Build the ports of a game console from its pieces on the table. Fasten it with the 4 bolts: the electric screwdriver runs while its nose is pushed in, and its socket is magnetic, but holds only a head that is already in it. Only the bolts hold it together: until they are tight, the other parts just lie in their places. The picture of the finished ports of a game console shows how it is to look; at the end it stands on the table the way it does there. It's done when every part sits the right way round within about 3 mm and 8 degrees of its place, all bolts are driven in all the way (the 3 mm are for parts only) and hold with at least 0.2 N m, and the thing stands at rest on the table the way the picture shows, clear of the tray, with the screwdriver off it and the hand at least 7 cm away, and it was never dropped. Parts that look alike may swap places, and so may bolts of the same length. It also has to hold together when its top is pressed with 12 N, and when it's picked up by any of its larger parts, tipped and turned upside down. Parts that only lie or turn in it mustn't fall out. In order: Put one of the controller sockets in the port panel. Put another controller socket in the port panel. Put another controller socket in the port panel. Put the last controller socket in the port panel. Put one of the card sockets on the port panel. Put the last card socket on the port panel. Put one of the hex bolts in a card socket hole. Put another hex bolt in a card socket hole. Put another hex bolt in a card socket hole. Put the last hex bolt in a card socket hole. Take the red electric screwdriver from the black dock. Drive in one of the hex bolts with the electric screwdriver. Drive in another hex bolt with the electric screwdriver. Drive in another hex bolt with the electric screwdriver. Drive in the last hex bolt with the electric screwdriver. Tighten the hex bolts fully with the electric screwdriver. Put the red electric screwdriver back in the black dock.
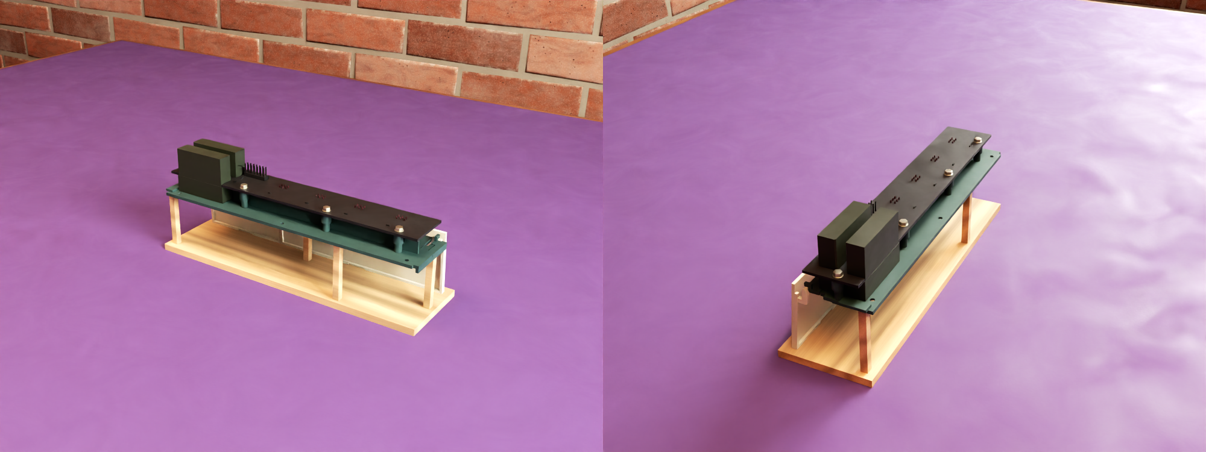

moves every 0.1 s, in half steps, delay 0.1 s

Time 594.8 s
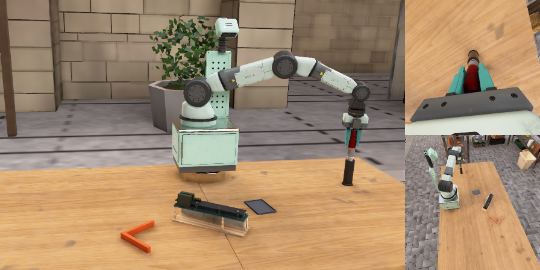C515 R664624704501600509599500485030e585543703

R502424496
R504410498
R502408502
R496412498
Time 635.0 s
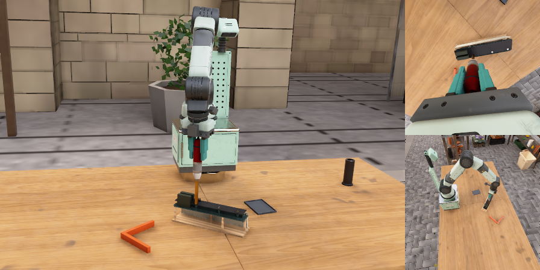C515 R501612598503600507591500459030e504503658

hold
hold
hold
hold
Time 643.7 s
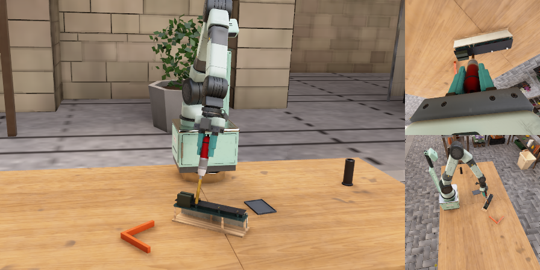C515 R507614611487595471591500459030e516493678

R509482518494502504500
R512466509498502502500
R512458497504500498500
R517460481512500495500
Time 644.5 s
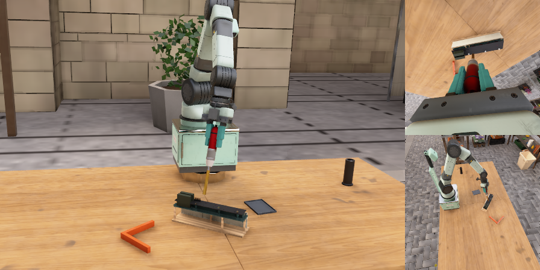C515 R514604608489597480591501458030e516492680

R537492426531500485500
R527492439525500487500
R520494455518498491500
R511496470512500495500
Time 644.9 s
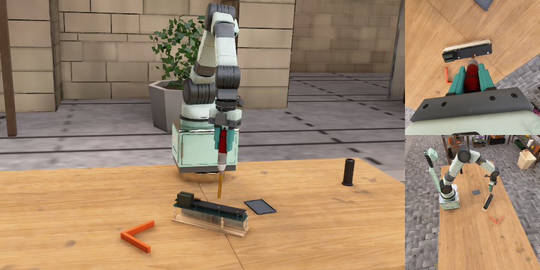C515 R522602593501600504591501459030e517504660

R505498486504500498500
hold
hold
hold
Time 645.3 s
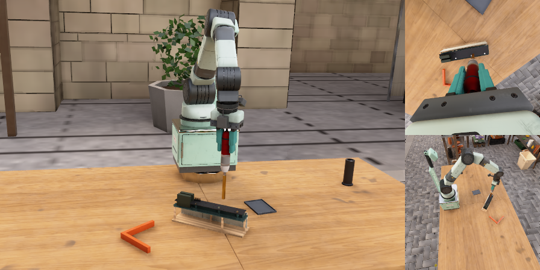C515 R524602590502600507591501459030e517505658

hold
hold
hold
hold
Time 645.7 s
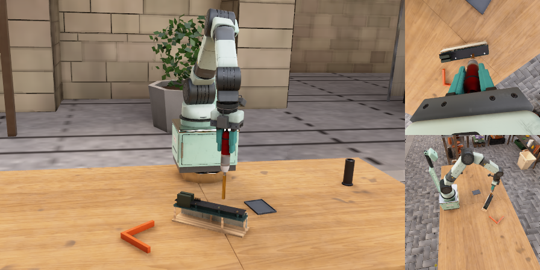C515 R524602590502600507591501459030e517505658

hold
hold
hold
hold
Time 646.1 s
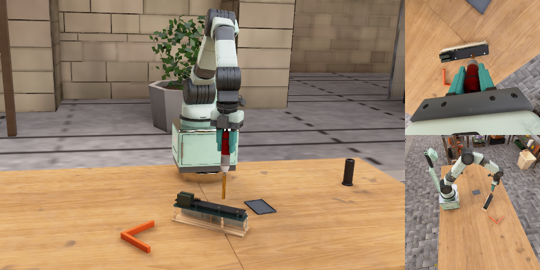C515 R524602590502600507591501459030e517505658

hold
hold
hold
hold
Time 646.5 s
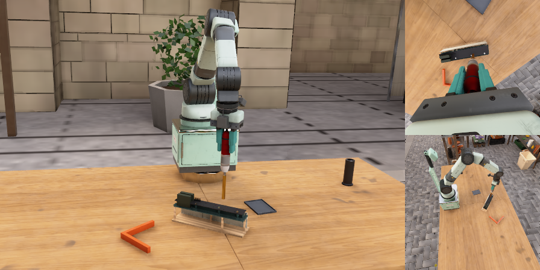C515 R524602590502600507591501459030e517505658

hold
hold
hold
hold
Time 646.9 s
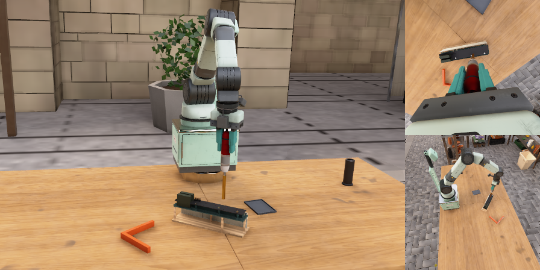C515 R524602590502600507591501459030e517505658

hold
hold
hold
hold
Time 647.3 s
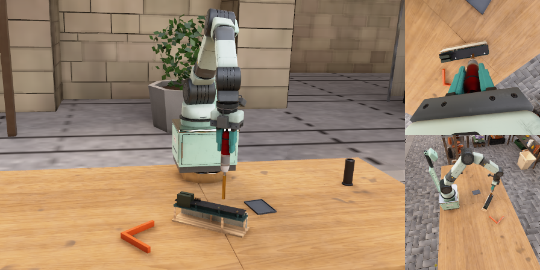C515 R524602590502600507591501459030e517505658

hold
hold
hold
hold
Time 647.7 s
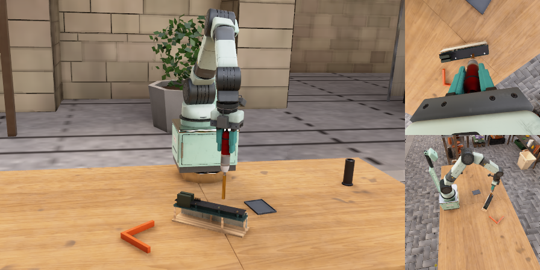C515 R524602590502600507591501459030e517505658

hold
hold
hold
hold
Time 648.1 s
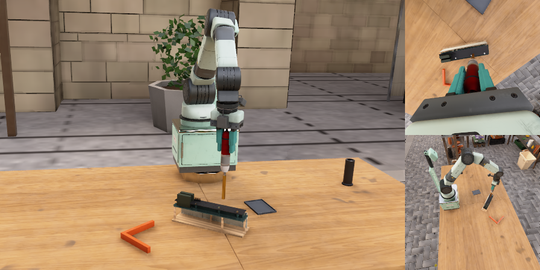C515 R524602590502600507591501459030e517505658

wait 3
R498500498
R496502496
R492508496
R486518495
R484524495
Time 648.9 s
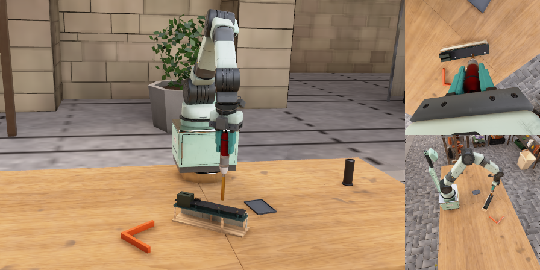C515 R522604589502600507591501459030e516506656

R488524495
R494518498
R498512500
R500510500
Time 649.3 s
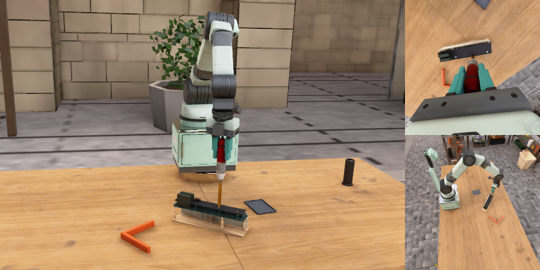C515 R520608589502600507591501459030e516508655

R502506498
R500506498
hold
R500506500
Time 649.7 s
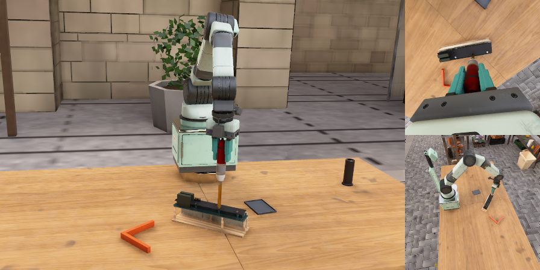C515 R520609588502600507591501459030e516508654

R502506500
R502508500
hold
R500508500
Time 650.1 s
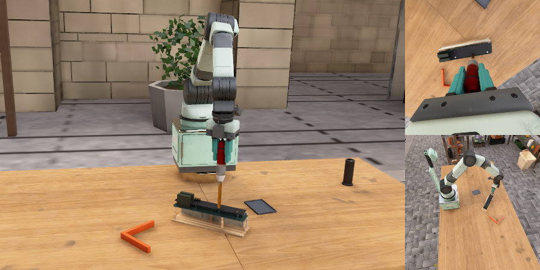C515 R520610588502600507591501459030e516509654

R502508500
hold
hold
R502508500
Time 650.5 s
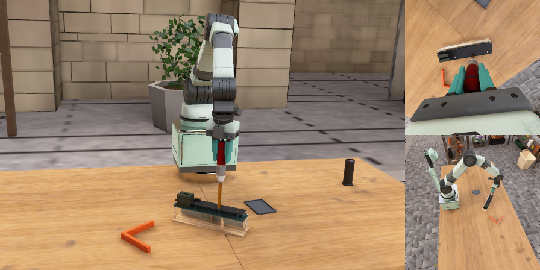C515 R520610588502600507591501459030e516509653

R502506500
hold
hold
hold
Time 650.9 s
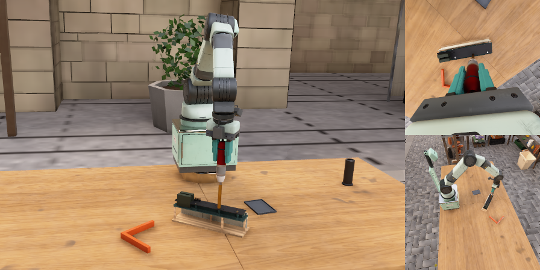C515 R520610588502600507591501459030e516509653

hold
R500510500
R500514500
R500516500
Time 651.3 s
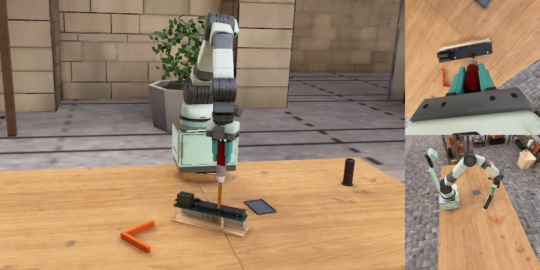C515 R520611588502600507591501459030e516509653

R502516500
hold
R502518500
R500520500
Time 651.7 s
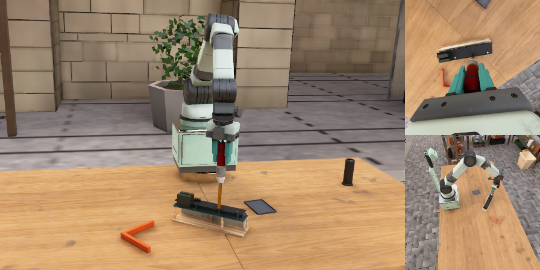C515 R520611588502600508591501459030e516509653

hold
hold
hold
R502520500
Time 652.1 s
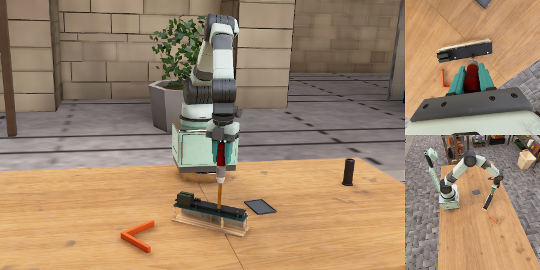C515 R520611588502600508591501459030e516510653

hold
hold
R500520502
hold
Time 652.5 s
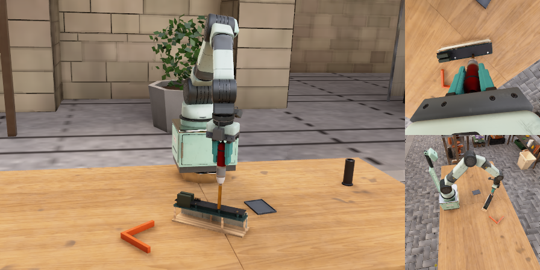C515 R520611588502600508591502459030e516510653

hold
R502520500
hold
R502520500
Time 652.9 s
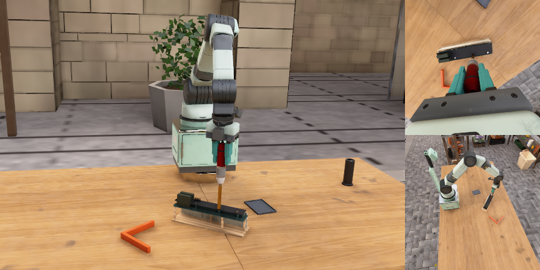C515 R520611588502600508591502459030e516510653

hold
R500522500
hold
R500520500
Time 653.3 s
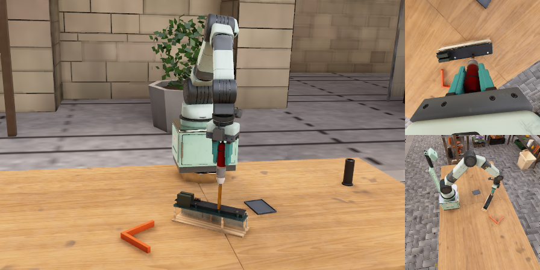C515 R520611588502600508592502460030e516510652

hold
hold
hold
hold
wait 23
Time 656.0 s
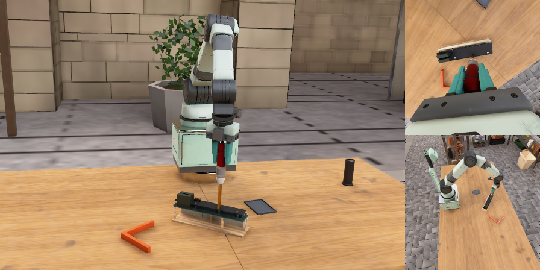C515 R520611588502600508591501459030e516510652

hold
hold
hold
hold
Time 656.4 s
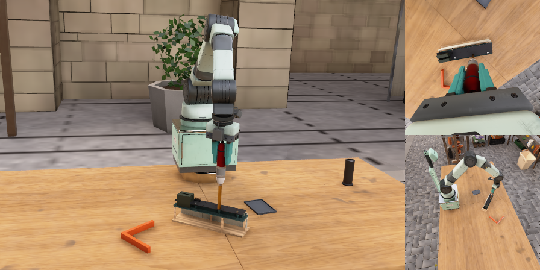C515 R520611588502600508591501459030e516510652

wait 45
R502520502
R502518502
R502514502
R500508502498500498500
R496502506496500496500
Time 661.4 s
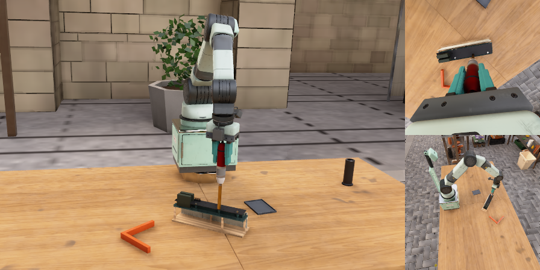C515 R520611588502600508591501459030e516510653

R491498512492500494500
R487498519486500491500
R483502525483500487500
R481506529481500485500
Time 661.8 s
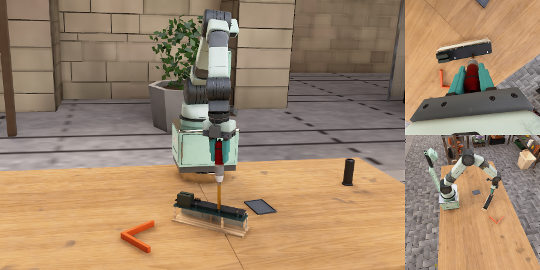C515 R518611591507600500591494459030e514506656

R478508533479500483500
R478508533477500483500
R481510531479500483500
R481510531479500483500
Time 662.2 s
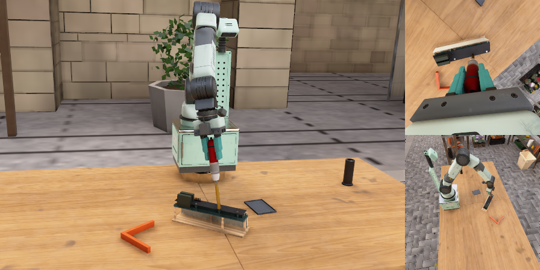C515 R514612598519597484589476462030e504499664

R481510529483500485500
R483504525486500489500
R483492521492500494500
R481478519
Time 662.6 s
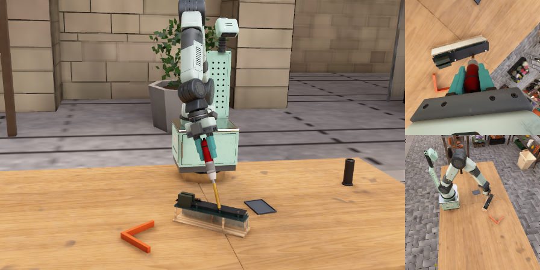C515 R510614603528592472586463465030e492496670

R473460515502498502500
R463450512510500506500
R451444514518500511500
R437452517523500517500
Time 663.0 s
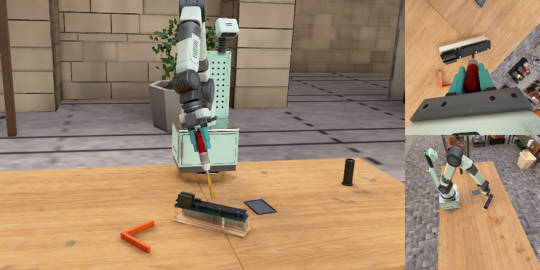C515 R503604607525594477588468464030e494492678

R425466519527500521500
R423482516527500521500
R427494515525500519500
R439504513521500517500
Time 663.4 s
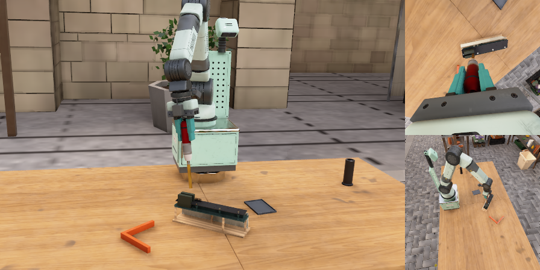C515 R489600610513599493591485460030e495491678

R455512510516500511500
R472512505510500506500
hold
R496500500502500502500
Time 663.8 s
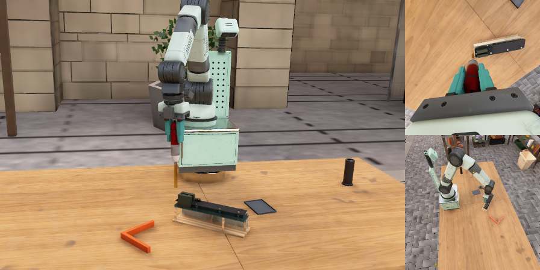C515 R481602612506600503591496459030e495494673

hold
hold
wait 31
R502500498
R506502494
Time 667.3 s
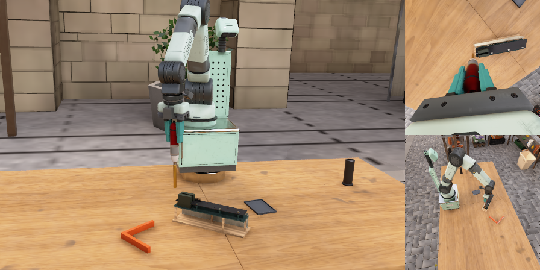C515 R481602612505600504591496459030e495494672

R511506488
R515512485e497508486
R515520485
R511522488
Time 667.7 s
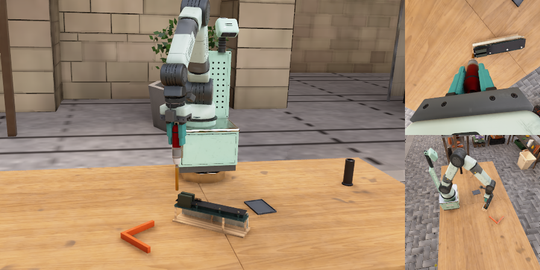C515 R484604609505600504591497459030e495495671

R506522494
R504520496
R502516498
R500510498
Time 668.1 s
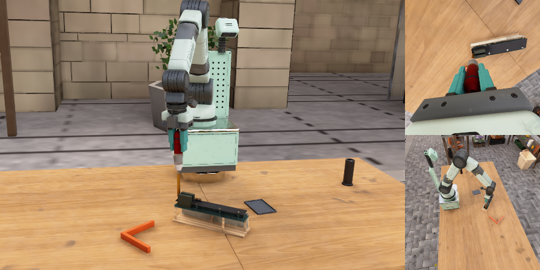C515 R485609608505600504591497459030e494497667

R500506498
R500508498
R500510500
R500510500
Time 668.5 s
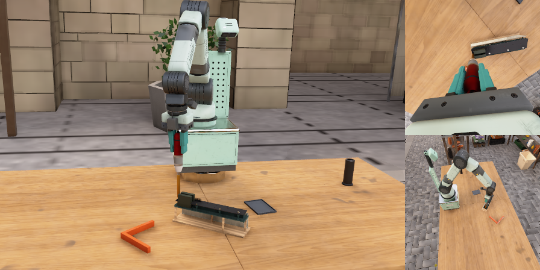C515 R485610608505600504591497459030e494498666

hold
R500506498
hold
hold
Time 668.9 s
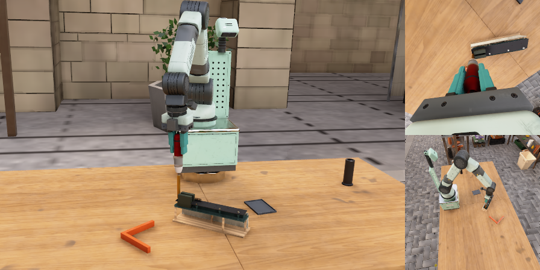C515 R485610608505600504591497459030e494498665

hold
hold
hold
hold
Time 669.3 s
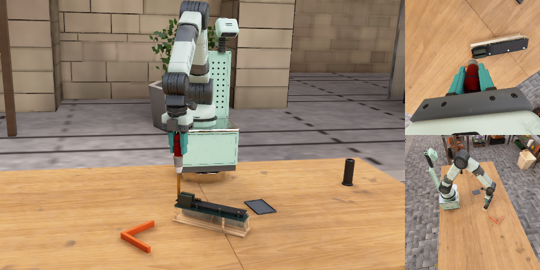C515 R485610608505600504591497459030e494498665

hold
hold
hold
R500506500
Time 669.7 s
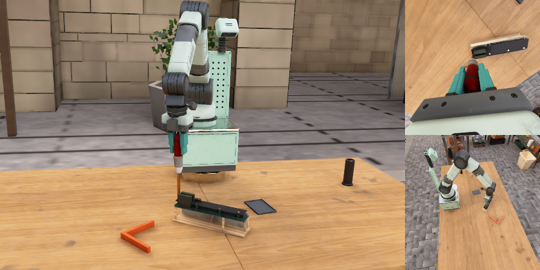C515 R485610608505600504591497459030e494498665

R500510500
R500514500
R500514500
R500514500
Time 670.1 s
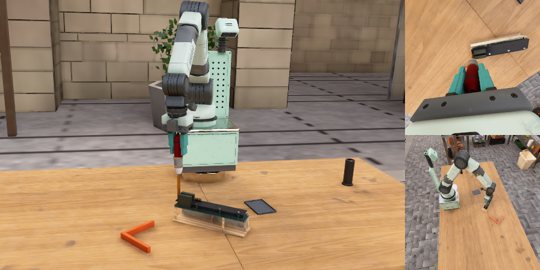C515 R485611608506600504591497459030e494498665

hold
R500516500
hold
R500518500
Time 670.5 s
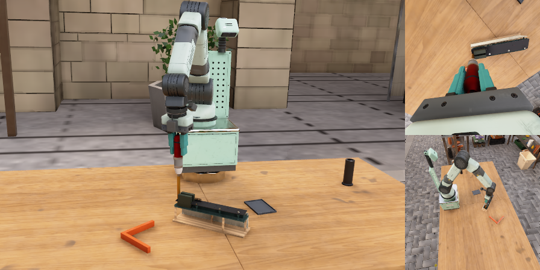C515 R485611608506600504591497459030e494499665

hold
hold
hold
R500518500
